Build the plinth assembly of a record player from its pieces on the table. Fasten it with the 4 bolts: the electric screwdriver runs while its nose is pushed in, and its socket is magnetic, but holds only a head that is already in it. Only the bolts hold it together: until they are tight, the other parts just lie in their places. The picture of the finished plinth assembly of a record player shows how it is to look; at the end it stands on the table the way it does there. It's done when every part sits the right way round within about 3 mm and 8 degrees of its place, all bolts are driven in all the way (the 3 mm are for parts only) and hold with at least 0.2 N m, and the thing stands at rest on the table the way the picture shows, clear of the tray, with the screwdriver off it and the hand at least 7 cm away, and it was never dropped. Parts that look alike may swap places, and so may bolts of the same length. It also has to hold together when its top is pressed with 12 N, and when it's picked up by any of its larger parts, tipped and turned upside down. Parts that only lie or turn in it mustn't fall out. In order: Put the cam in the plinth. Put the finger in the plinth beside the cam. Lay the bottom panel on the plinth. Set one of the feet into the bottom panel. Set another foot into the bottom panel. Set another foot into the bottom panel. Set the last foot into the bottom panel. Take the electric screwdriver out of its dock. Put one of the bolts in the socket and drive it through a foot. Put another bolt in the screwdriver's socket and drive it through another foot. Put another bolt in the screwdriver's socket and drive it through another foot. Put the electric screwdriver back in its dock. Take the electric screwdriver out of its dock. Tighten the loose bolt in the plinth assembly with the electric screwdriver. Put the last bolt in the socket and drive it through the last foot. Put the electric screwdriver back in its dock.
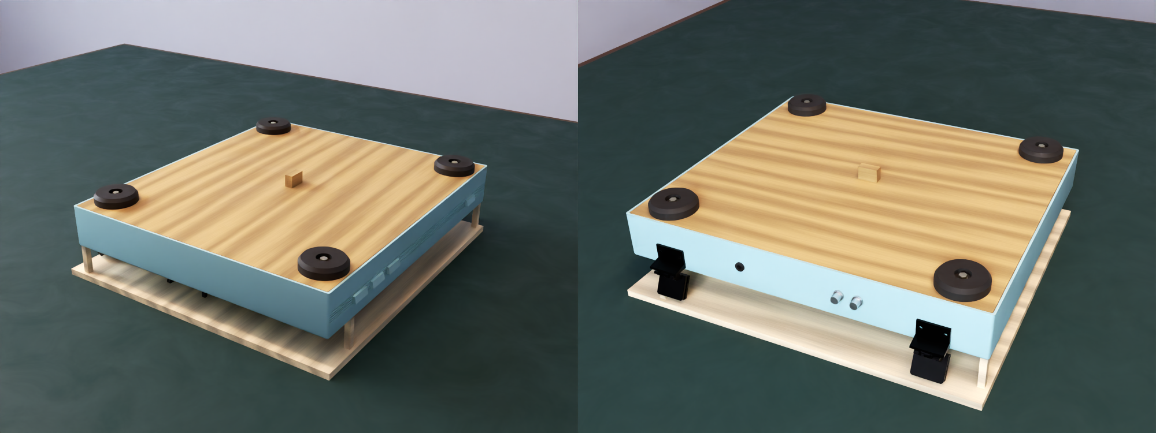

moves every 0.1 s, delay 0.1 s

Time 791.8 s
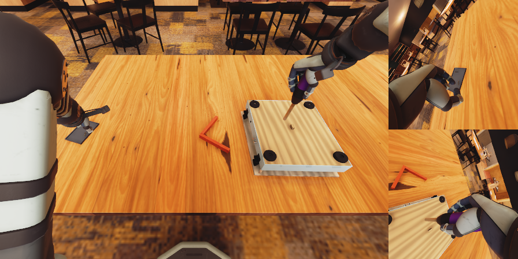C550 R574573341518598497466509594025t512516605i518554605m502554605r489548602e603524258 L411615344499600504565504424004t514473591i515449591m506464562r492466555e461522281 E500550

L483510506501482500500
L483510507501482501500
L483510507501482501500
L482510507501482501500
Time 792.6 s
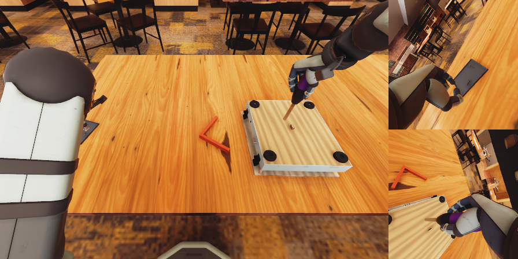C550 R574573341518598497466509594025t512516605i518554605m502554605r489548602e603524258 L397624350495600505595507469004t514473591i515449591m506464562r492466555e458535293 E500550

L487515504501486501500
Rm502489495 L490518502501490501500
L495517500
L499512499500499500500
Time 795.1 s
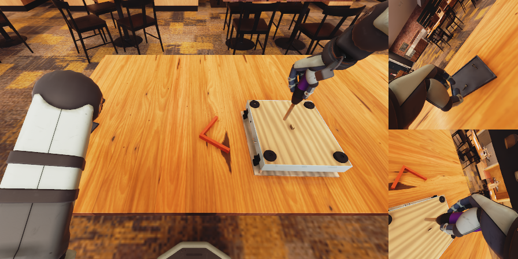C550 R574573340518598497466509594025t513516605i518554605m503554605r489548602e603524258 L391633352492600504599508490004t514473591i515449591m506464562r492466555e454545299 E500550

hold
hold
hold
hold
hold
hold
hold
hold
hold
Rm501489495
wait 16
L500500499
L500504499500497500500
L499509500501493499500
L499513500501489499500
L499514501501486499500
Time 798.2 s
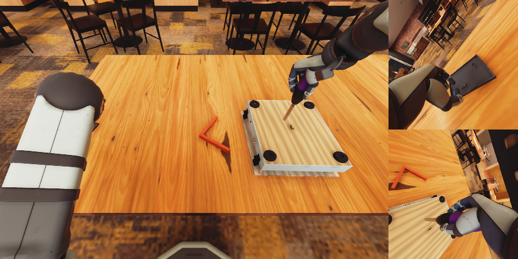C550 R574572341518598497466509594025t513516605i518554605m503554605r489548602e603524258 L391635353493600504600508495004t514473591i515449591m506464562r492466555e453547300 E500550

L499512501500489500500
L499509500500494500500
L498507498
L496506498
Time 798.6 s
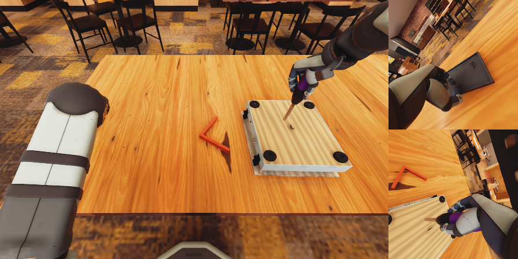C550 R574573341518598497466509594025t513516605i518554605m503554605r489548602e602524258 L390639353492600504599507510003t514472589i515449591m506464562r492466555e451553302 E500550

L494506498
L494506498t501500502
L495505498
L495505497t501501502i500501500
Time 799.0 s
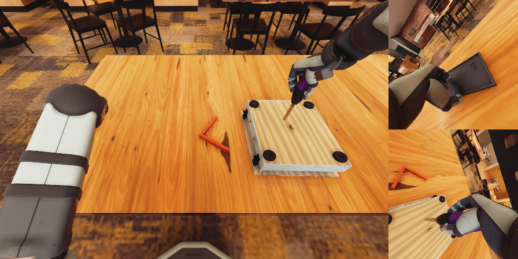C550 R574573341518598497466509594025t513516605i518554605m503554605r489548602e602524259 L389639354492600504599507510003t514472589i515449591m506464562r492466555e450554302 E500550

Lt500498501i500504500
Lt500496501
Li501505500
Lt500497500i501505500
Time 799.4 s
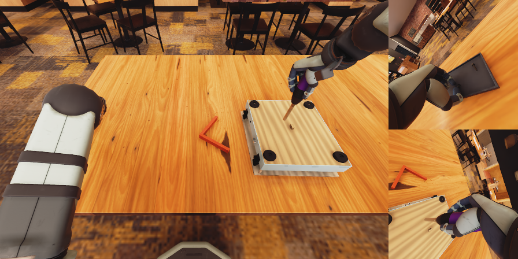C550 R574573341518598497466509594025t513516605i518554605m503554605r489548602e602524259 L388640353493600504599507510001t515471590i515451592m506464562r492466555e449554302 E500550

Rm501490496 Lt500497500i501505500
Li500504500
Lt499497501
Ri499489496 Lt499500500i500501499
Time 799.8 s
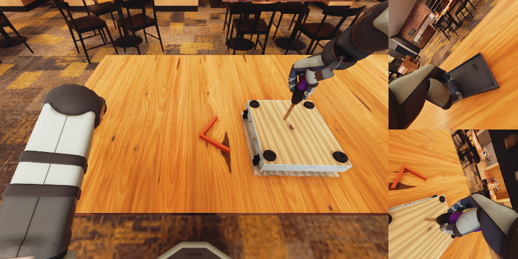C550 R574573341518598497466509594025t513516605i518554605m503554605r489548602e602524258 L388640353493600504599507510000t515468590i516456592m506464562r492466555e449554302 E500550

Lt500499499i501502498m500500498r500500499
Lr500500498
Lt500498499i500503498m500500497
Ri500490497 Li500503499r500500498
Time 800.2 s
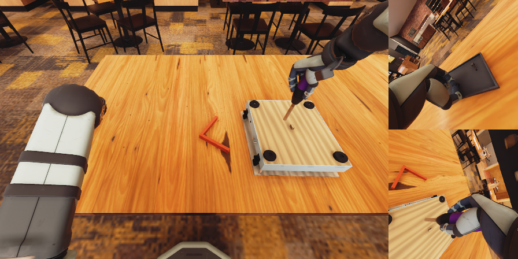C550 R574573341518598497466509594025t513516605i517553605m503554605r489548602e602524258 L388640353493600504599507510000t515468590i516457591m506464561r492466554e450554302 E500550

Lm500500498r500500498
hold
Lm500500499r500499498
hold
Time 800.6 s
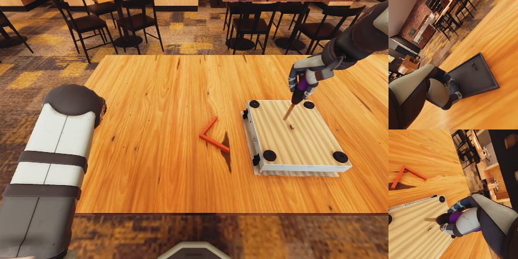C550 R574573341518598497466509594025t513516605i517553605m503554605r489548602e602524258 L388640353493600504599507510000t515468590i516457592m506464558r492466552e450554302 E500550

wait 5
Lm500500499
hold
Lt500498500
hold
hold
hold
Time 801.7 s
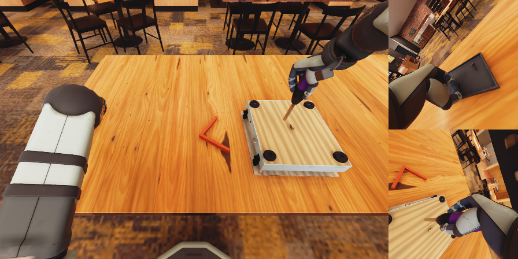C550 R574573341518598497466509594025t513516605i517553605m503554605r489548602e602524258 L388640353493600504599507510000t515468590i516457592m506464557r492465551e449554302 E500550

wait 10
L499503498
R498498500 L499497498
R497498500500500501500 L499488498
R497497500500501502500 L507479498503503500500
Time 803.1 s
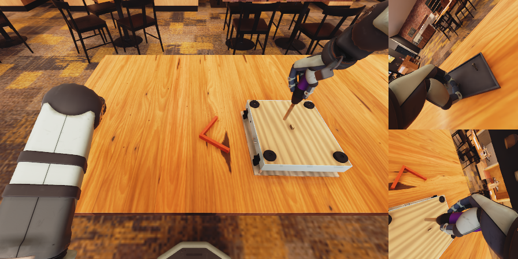C550 R574572341518598497466509594025t513516605i517553605m503554605r489548602e602524258 L388639353493600504599507510000t515468590i516457592m506464557r492465551e450554302 E500550

R498496500 L518473498507507500500
R497495501500501502500 L530475498510511500500e522468485
R496495503499502503500 L536482499512513499500
R495495504499502504500 L539489500513513499500
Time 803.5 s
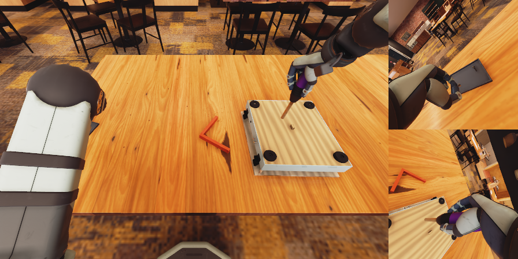C550 R573571342514599496467508594025t513516605i517553605m503554605r489548602e602523259 L397629353494599515600506499000t515468590i516457592m506464557r492465551e455542297 E500550

R494495505499502504500 L538490501513513498500t500498499
R494494505499503505500 L538489500513514497500e509479485
R493493506500503505500 L537488500513514497500e501479485
R492493506500503506500 L537489499513514496500e495481486
